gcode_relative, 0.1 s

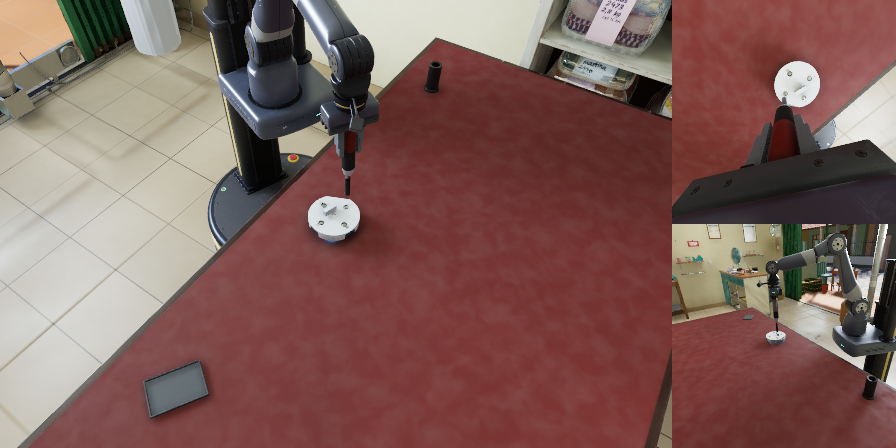R 543 -64 232, 0 1 -100, -17 -99 -1, 31. Base. Camera 1190 -524 966, -52 34 -78, 55 84 0

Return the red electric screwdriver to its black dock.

G91 G1 X-6.7 Y12.1 Z8.0 A0.0 B0.0 C-0.3 S0.0
